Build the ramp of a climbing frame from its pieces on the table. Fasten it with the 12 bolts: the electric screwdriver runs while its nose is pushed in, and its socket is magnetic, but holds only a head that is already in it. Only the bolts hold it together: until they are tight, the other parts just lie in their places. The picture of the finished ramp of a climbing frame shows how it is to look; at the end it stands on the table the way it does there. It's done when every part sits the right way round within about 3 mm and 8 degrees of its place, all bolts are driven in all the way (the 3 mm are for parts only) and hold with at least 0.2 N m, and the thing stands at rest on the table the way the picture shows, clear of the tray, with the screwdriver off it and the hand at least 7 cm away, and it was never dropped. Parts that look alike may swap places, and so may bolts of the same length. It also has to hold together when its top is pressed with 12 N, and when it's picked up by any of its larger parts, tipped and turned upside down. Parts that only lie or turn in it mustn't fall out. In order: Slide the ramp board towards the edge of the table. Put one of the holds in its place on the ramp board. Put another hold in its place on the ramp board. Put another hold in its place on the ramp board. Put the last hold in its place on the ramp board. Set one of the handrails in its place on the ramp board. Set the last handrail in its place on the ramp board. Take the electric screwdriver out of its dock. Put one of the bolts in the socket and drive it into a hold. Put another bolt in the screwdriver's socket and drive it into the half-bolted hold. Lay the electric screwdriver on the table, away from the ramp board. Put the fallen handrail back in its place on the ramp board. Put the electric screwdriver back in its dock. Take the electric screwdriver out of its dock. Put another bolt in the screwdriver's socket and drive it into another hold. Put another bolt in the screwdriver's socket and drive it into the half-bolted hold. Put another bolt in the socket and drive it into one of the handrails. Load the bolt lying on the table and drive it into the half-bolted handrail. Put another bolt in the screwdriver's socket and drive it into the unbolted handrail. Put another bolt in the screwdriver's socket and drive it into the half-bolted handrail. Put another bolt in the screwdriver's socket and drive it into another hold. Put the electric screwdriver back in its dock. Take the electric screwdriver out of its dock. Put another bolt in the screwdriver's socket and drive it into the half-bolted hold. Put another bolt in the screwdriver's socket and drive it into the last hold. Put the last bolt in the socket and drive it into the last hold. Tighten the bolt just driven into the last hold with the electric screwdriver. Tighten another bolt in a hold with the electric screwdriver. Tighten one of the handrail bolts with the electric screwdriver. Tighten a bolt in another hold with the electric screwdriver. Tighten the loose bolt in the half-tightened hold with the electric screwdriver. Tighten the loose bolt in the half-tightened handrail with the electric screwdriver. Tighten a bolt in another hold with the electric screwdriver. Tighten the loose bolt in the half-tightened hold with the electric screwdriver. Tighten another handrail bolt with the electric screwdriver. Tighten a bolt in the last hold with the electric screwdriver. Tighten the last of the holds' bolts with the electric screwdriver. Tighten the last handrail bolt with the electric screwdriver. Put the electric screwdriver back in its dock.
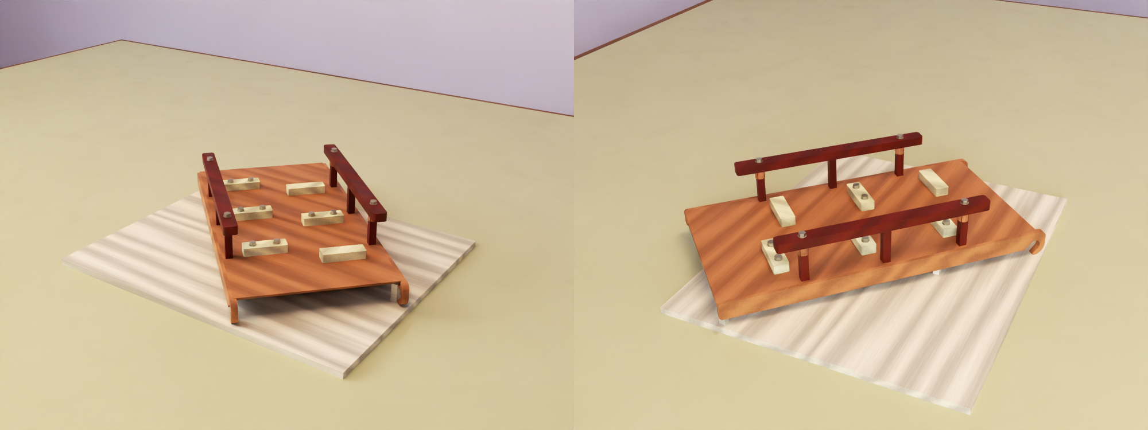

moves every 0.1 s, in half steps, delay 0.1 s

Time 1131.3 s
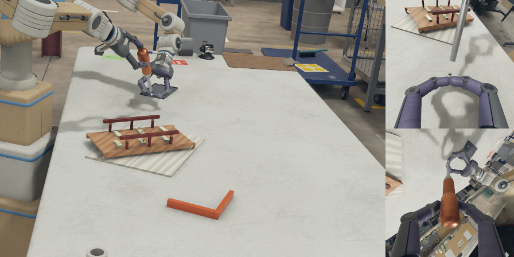C521 R473626729558553562480435574029t500476645i500522646e410580635 L480670764480564426402479508000t500507628i500494629e451599841

hold
Lt500498499i500503499
Lt500498499
hold
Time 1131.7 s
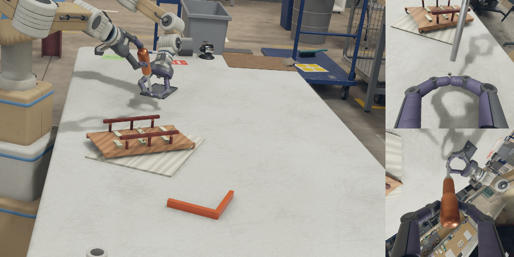C521 R473626729558553562480435574029t500476645i500522646e410580635 L480670764480564426402479508000t500507629i500494629e451599841

hold
Li500504498
hold
hold
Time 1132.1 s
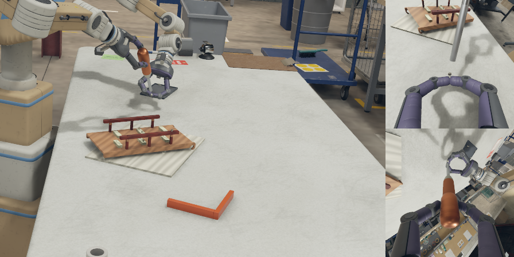C521 R473626729558553562480435574029t500476645i500522646e410580635 L480670764480564426402479508000t500507629i500494630e451599841

Lt500498499
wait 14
Lt500498500
hold
Li500504497
Lt500498499
Li500505497
hold
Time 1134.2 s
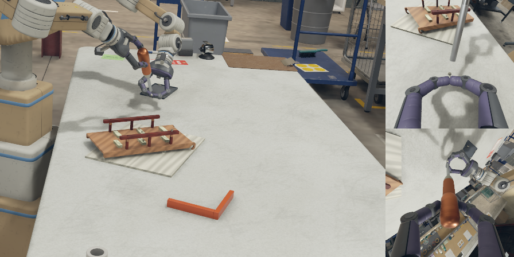C521 R473626729558553562480435574029t500476645i500522646e410580635 L480670764480564426402479508000t500506629i500494630e451599841

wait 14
L497494496
L497488493
L496484489i500505496
L495480485
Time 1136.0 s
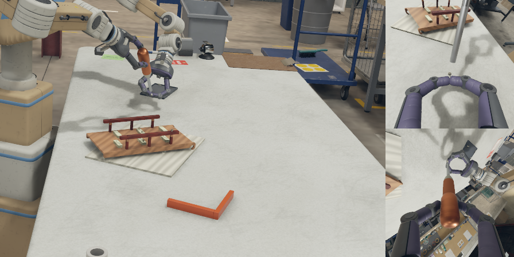C521 R473626729558553562480435574029t500476645i500522646e410580635 L480669763480564426402479508000t500506629i500494630e451599841

L495480485
L496484489
L497486493
L497486494
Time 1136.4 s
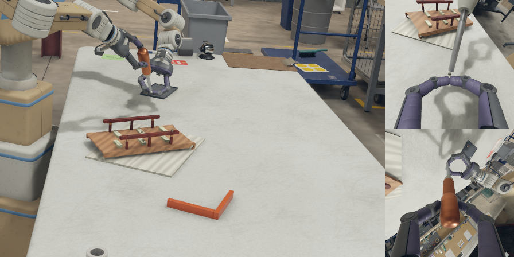C521 R473626729558553562480435574029t500476645i500522646e410580635 L479666760480565426402479508000t500506629i500494630e452599841

L497490496
hold
L495496497t500499500
hold
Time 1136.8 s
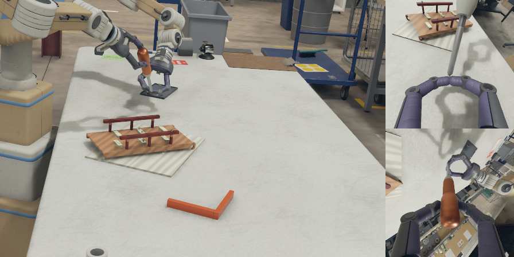C521 R473626729558553562480435574029t500476645i500522646e410580635 L479665760480565426402479508000t500506629i500494630e452599841

hold
hold
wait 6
L498496500500502498500
L498496498499504496500
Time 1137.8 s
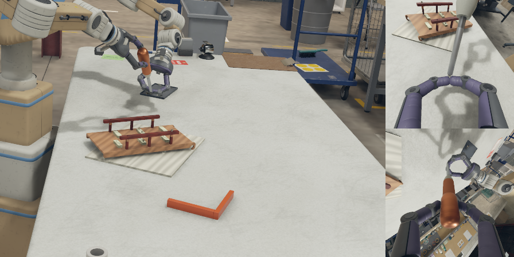C521 R473626729558553562480435574029t500476645i500522646e410580635 L479664759480564426402479508000t500506629i500494630e452599841

L498496498499506492500
L498496498497510486500
L498496500497514484500
L498496500497516482500
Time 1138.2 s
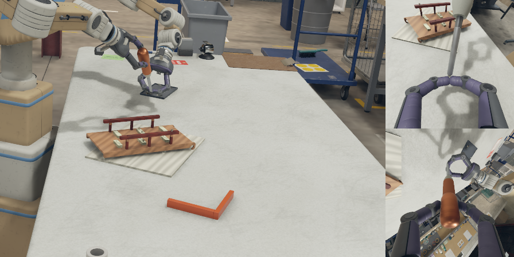C521 R473626729558553562480435574029t500476645i500522646e410580635 L480664759480565426402485513000t500507629i500494630e452598841

L498496498495516483500
L500496498495514485500
L500496500498510488500
L498496500499506492500
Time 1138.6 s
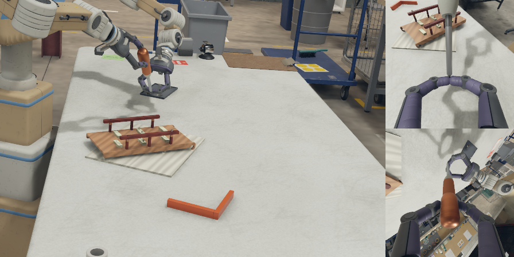C521 R473626729558553562480435574029t500476645i500522646e410580635 L480664759480564426403497524000t500507629i500494630e453597841

hold
hold
L496498499
hold
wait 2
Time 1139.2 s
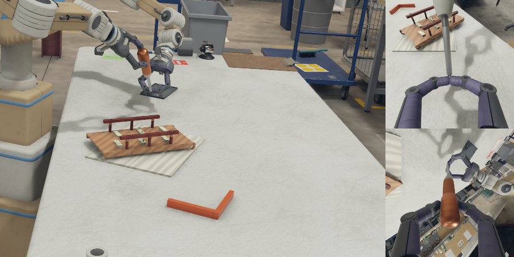C521 R473626729558553562480435574029t500476645i500522646e410580635 L480665759480565426404500526000t500507629i500494630e453597841

hold
hold
hold
hold
hold
hold
Li500506496
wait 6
L496494499
hold
R498496498500502502500
R498496500501506506500
R500494500503514514500
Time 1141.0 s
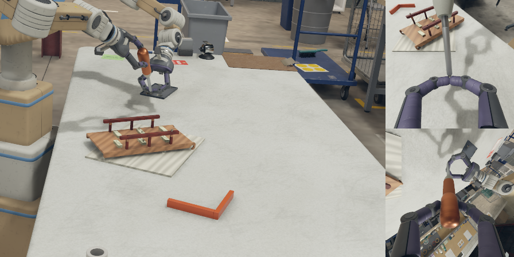C521 R473626729558553562480435574029t500476645i500522646e410580635 L480664759480565426403500526000t500507630i500494630e452597842

R500494502505522526500e527472523 L498496498
R502494502506528533500
R504494499507532537500 L498496498
R504494499507534537500
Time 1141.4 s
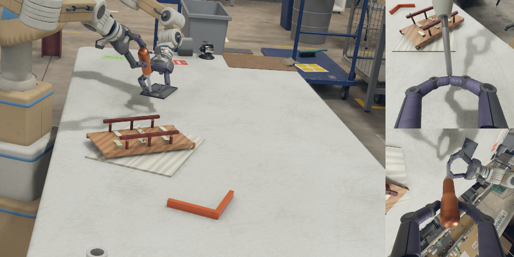C521 R473626729557561555502432573029t500476645i500522646e414575638 L480664759480565426403500526000t500507630i500494630e453598842

R504496497507532537500 Li500506495
R502496498509532537500 L496496499t500498499i500507495
R498496498509532535500 Lt500497499i500508494
R496494499509532535500
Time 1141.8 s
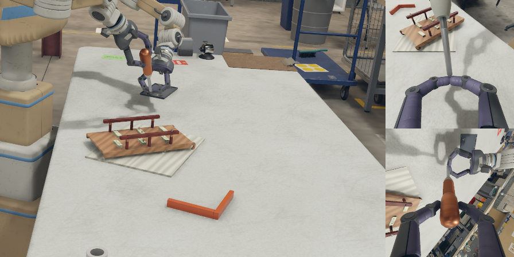C521 R475626729551572547536433565029t500476645i500522646e419570645 L480664759480565426404500526000t500507630i500494630e453598842

R498494498511534535500 L498496498t500496498i500509493
R498494498511534535500 Li500510492
R498496498510532533500 Lt500495498i500511492
R498496498508528529500 Lt500496498i500510492
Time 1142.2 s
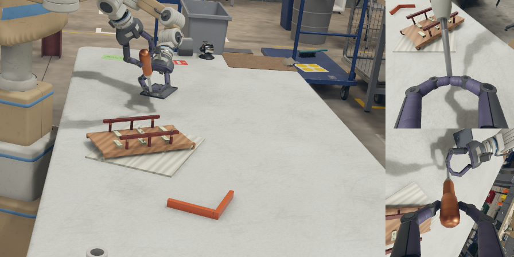C521 R474626729544580541562440550029t500476645i500522646e423567651 L480664759480565426403500526000t500506629i500494630e453598842

R496496499506520519500 Lt500499500i500507495
R496496499504510509500 Li500506496
hold
hold
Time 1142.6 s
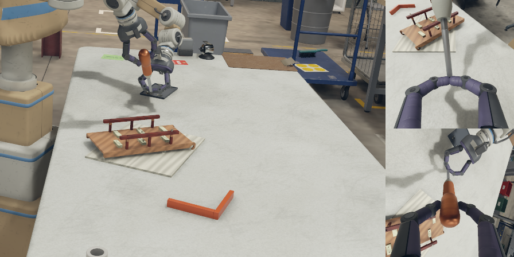C521 R474626729536585539579450535029t500476645i500522646e424566655 L480664759480565426403500526000t500506629i500494630e453598842

R498496498500500500500
hold
L496496501
L496498501
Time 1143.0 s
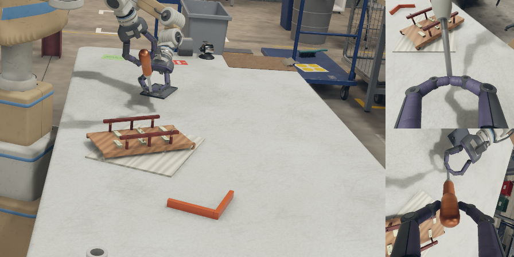C521 R474626729535585539580451535029t500476645i500522646e424566655 L480664759480565426403500526000t500506629i500494630e453598842

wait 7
L498496498
L498494498
hold
L496496499t500499500i500505496
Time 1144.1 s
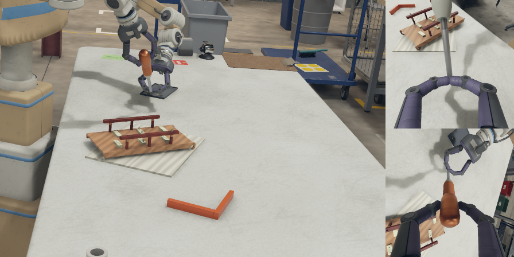C521 R474627729535585539580451535029t500476645i500522646e424566655 L480664759480565426403500526000t500507629i500494630e453598842

Li500502498
Lt500501500i500499500
Lt500503500i500497500
Lt500505500i500495500
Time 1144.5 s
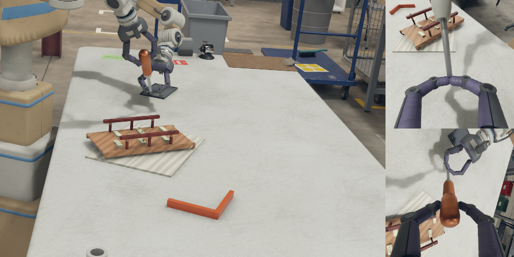C521 R474626729535585539580451535029t500476645i500522646e424566655 L480664759480565426403500526000t500507630i500494630e453598842

Lt500508500i500492500
Lt500506500
hold
hold
